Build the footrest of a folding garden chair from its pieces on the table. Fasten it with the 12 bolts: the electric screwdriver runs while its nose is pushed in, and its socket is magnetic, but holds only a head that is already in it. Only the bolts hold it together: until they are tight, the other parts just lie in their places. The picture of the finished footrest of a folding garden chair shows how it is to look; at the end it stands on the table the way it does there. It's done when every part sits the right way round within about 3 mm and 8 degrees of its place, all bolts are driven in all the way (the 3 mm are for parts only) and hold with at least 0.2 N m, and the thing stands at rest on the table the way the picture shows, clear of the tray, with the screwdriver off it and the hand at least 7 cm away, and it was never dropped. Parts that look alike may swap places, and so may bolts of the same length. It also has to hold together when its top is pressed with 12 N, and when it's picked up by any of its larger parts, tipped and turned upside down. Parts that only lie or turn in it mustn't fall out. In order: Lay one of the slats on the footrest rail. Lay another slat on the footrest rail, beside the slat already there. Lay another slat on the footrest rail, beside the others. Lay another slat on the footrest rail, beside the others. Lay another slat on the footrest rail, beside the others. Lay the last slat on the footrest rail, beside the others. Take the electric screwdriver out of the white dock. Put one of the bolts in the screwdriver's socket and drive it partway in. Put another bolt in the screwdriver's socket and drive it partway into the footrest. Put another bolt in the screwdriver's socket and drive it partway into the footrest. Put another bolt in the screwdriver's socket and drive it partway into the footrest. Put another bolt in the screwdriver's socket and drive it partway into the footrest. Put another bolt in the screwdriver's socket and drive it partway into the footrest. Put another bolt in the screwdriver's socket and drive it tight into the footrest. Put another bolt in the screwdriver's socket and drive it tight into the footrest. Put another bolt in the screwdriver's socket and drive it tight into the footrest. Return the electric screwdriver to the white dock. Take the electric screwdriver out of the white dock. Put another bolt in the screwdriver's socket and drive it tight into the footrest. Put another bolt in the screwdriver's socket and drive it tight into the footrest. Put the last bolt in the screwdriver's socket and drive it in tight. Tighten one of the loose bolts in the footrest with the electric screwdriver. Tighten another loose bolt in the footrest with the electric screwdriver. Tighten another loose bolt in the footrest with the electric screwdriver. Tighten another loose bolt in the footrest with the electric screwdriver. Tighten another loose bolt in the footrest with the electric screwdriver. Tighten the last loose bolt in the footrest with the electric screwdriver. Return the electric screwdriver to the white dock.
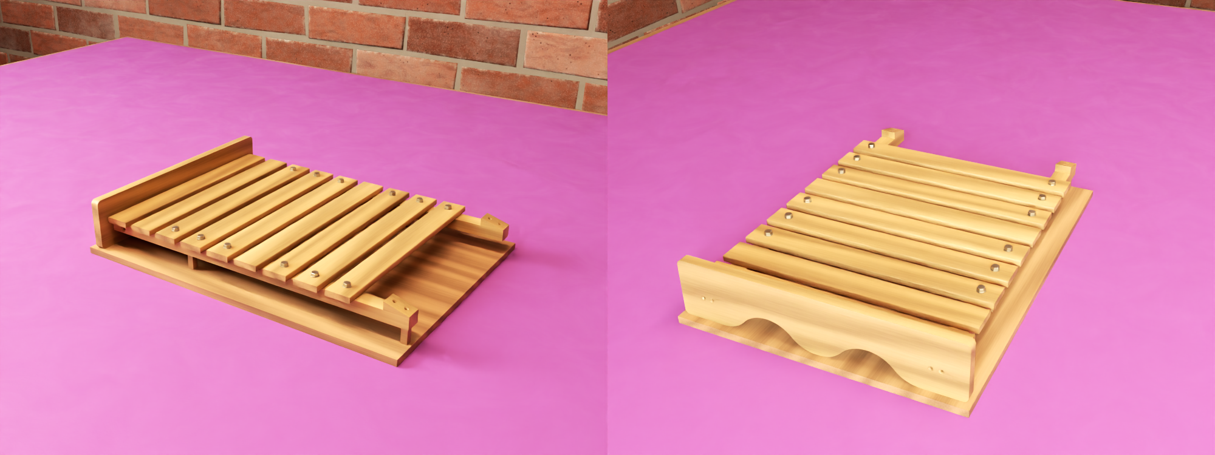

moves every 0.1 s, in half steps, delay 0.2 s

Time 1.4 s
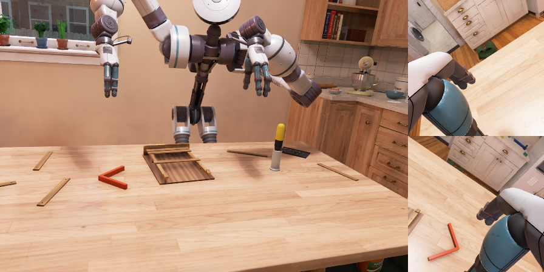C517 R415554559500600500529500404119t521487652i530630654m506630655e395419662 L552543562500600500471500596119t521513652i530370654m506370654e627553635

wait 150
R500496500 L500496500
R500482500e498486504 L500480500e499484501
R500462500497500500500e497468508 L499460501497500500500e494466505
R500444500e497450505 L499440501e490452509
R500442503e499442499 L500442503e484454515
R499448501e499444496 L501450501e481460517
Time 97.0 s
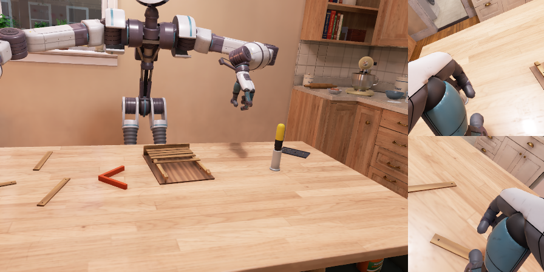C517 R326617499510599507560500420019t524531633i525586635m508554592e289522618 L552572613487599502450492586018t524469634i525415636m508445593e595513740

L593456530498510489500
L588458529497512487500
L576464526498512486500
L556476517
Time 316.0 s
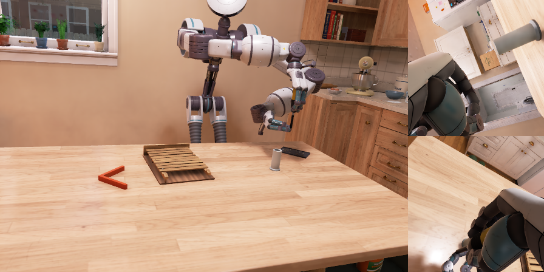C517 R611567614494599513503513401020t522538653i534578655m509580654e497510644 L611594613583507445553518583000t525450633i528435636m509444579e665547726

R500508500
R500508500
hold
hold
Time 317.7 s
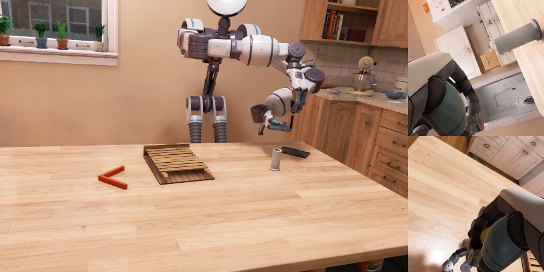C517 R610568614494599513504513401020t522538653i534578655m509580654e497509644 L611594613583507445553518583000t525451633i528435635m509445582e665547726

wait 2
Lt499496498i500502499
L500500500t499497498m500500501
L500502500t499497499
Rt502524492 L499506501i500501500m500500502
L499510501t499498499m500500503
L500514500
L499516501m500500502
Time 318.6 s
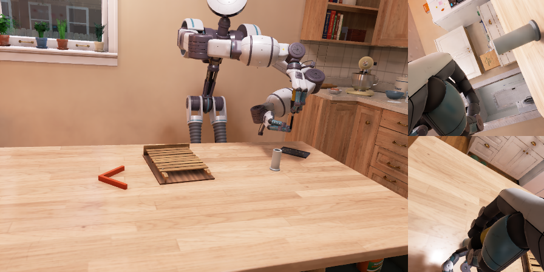C517 R610568614494599513504513401020t522538653i534578655m509580654e497509644 L611595613583507445553518583000t524450633i528435636m509445584e664548726

L496518504m500500502
L485518508e491508492
L480516510i500501499
Rt501524492 L484508509t501499500m500500501
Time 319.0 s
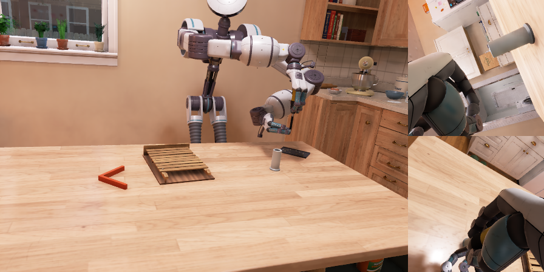C517 R610568614494599513504513401020t522538653i534578655m509580654e497509644 L610599613583507445553518583000t524450633i528436636m509445586e663550726

Lm500500501
hold
hold
hold
R500498500
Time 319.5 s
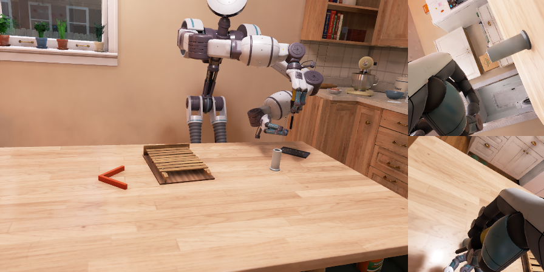C517 R610568614494599513504513401020t522538653i534578655m509580654e497509644 L608600615583507445553518583000t524449633i528435635m509446587e662551725

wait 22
R499496499
R494488490
R484478479 L501500501503498500500
R463472461503496497500 L507504505504496499500
R439472447509492495500 L509506508509494498500
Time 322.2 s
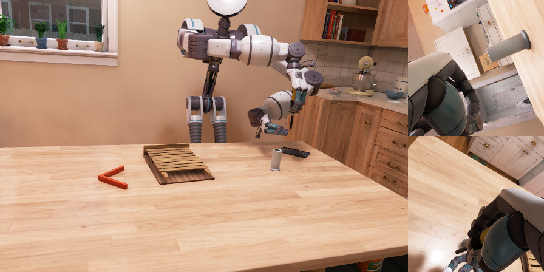C517 R609566612494599513504513401020t522538653i534578655m509580654e495508644 L608600615583507445553517583000t524449633i528435635m509446587e662551725

R414478437512490495500e409496488 L511508509519488497500
R403488436512488492500 L507504507529484496500
R396496437510488494500e397504495 L505504506534482496500e490486477
R395500439507490493500 L505504509537482497500
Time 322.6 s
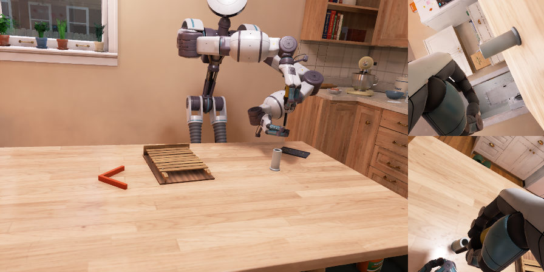C517 R594562601497598519511519402020t522538653i534578655m509580654e480508642 L610601617587511452547506588000t524449633i528435636m509446587e662550725

R397504444506490495500 L508504509537482499500
R398510452506490495500e405510507 L508508512537482499500
R399510453503492495500 L508506509538484501500
R398508454502494496500 L508504509538486504500e490482477
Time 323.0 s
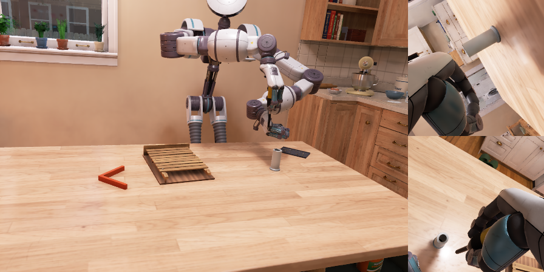C517 R574564590499597523519523405020t522538653i534578655m509580654e460511643 L612603619592519467537482591000t524449633i528435636m509446587e660548720

R399510456502494496500 L509506510538488504500
R402510453500494497500e425506518 L508506512538488506500
R402516450500494497500 L508508515539490508500
R401518449499494499500 L509506513539490511500
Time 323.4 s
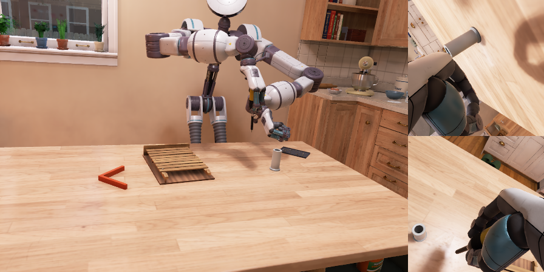C517 R553566581501597524524523406020t522538653i534578655m509580654e443512646 L614605622594528481530459586000t524449633i528435636m509446587e658545717

R398522452499494499500e436508522 L510508515538492512500
R396524456499496499500 L509510513537494515500
R398518454497496500500 L512508513536496516500
R399522453497496500500e448506522 L512510513536496519500
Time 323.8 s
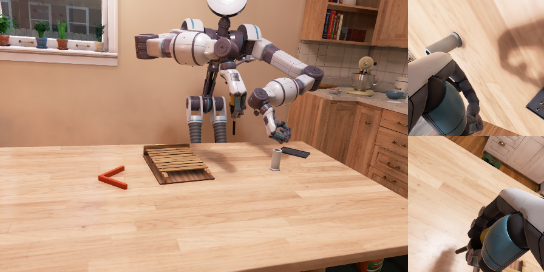C517 R533570572501597524528522407020t522538653i534578655m509580654e430514651 L615607625592538494530439574000t524449633i528435636m509446587e658543715

R401522455494494500500 L513510515534498520500
R402524456493494501500 L513510515533500522500e510488505
R403528457494496502500 L513510518531500526500
R402528456494496502500 L512508516530500527500
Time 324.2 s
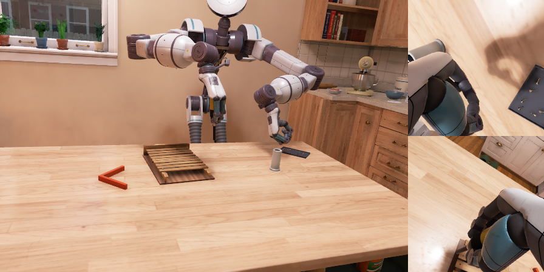C517 R512576563500598521532520407020t522538653i534578655m509580654e420516656 L618610629587549505538427557000t524449633i528435636m509446587e659541716

R401532457493496504500e466506519 L513512518528502529500
R402532459491494505500 L515512516527504530500
R404532462490494506500 L512512516524504533500
R408536466490496509500 L510514518521506535500
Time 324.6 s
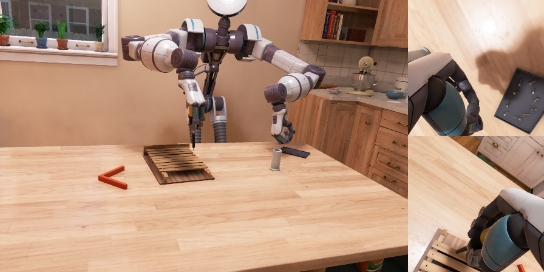C517 R492582554497599516534516408020t522538653i534578655m509580654e414518660 L619612632576563515553426541000t524449633i528435636m509446587e662541718

R415544468490496509500 L513514518518506535500
R429546472491496508500e487510509 L515512516516506536500
R451544482 L513514515512506538500
R475528487 L513514515509506537500
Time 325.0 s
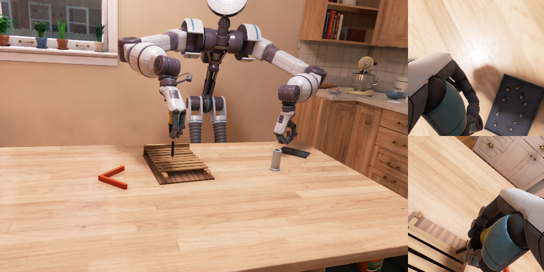C517 R475591547491599510537513408020t522538653i534578655m509580654e410521663 L621615636560577521571436529000t524449633i528435636m509446587e665543723

R493514495 L515512516508506539500
R499502499499500501500 L513514515506506540500
L513516515503506540500e515516535
L513516515499504538500
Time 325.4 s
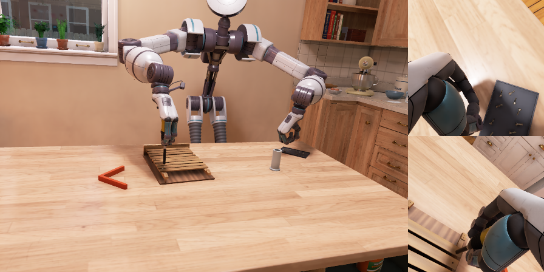C517 R471596546490599509537512408020t522538653i534578655m509580654e410522663 L622619639539589524587456522000t524449633i528435636m509446587e668546729

L515518514496504538500
L515520514495504539500
L513520512492504539500
L513522512491502535500
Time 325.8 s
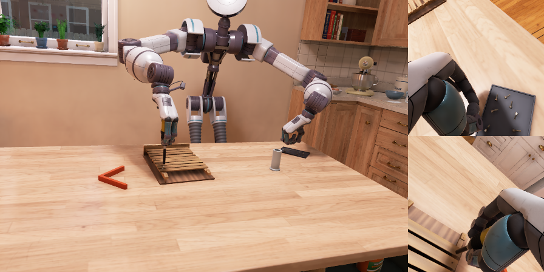C517 R471595546490599509537512408020t522538653i534578655m509580654e410522663 L624622641514597521596481519000t524449633i528435636m509446587e670551737

L509524510494502524500
L504526507498500513500
L498516504498500504500
hold
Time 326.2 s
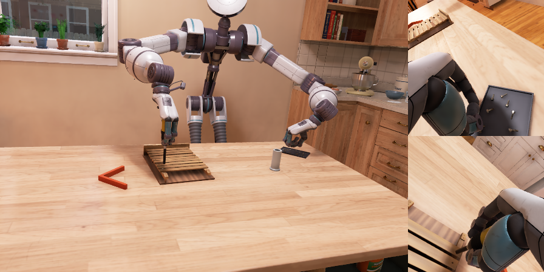C517 R471595546490599509537512408020t522538653i534578655m509580654e410522663 L625627643497598517598500518000t524449633i528435636m509446587e670556742

hold
hold
hold
hold
hold
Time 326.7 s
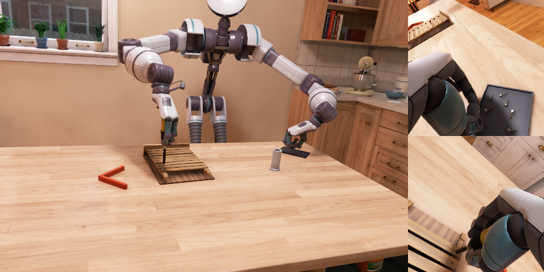C517 R471596546490599509537512408020t522538653i534578655m509580654e410522663 L625628643497598517598500518000t524449633i528435636m509446587e670556742

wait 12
R499498501
R493498507500498500500
R488500513499494499500
R483500517499492499500
R485500519500494500500
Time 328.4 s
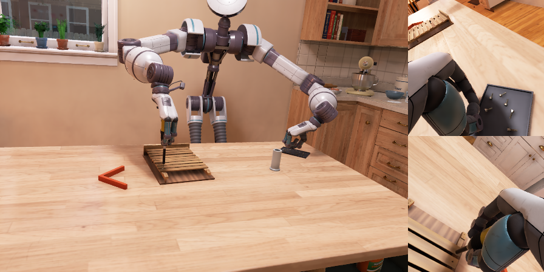C517 R470596547490599508538512408020t522538653i534578655m509580654e408522664 L625628643497598517598500518000t524449633i528435636m509446587e670556742

R488500513500494500500
R494500508500494500500
R497502505500494500500
R500502503500494500500
